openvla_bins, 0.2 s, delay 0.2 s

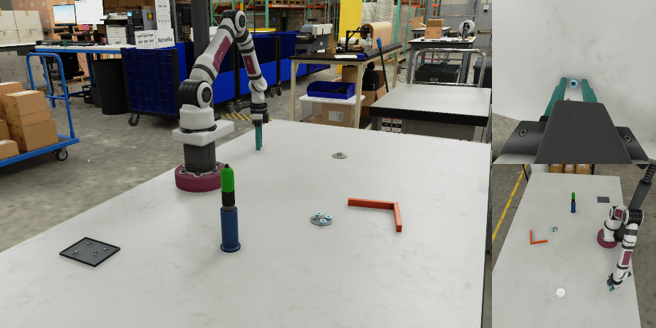R 53 -74 1594, 3 94 35, -19 35 -92, 30. Camera 504, -3 -94 -35

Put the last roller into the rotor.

129 127 128 128 128 128 0
